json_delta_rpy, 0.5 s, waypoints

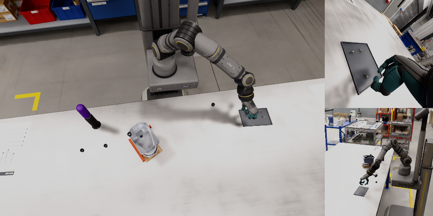R 410 384 36, 0 -1 -100, 91 41 0, 5, tips 15 27 91, 15 53 92, 5 36 62. Base. Camera 757 -41 870, -46 0 -89, 9 100 -4

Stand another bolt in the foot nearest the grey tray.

{"arm": {"position": {"x": -9.1, "y": 11.1, "z": -34.7}, "rotation": {"roll": -0.1, "pitch": -0.2, "yaw": 3.8}, "grip": 0.07, "thumb": {"thumb_x": 0.0, "thumb_y": -0.1, "thumb_z": 0.0}, "index": {"index_x": -0.1, "index_y": 0.1, "index_z": 0.1}, "middle": {"middle_x": 0.0, "middle_y": 0.0, "middle_z": 0.1}}, "base": {"forward": -0.1, "left": 0.1, "turn_left": 0.0}}
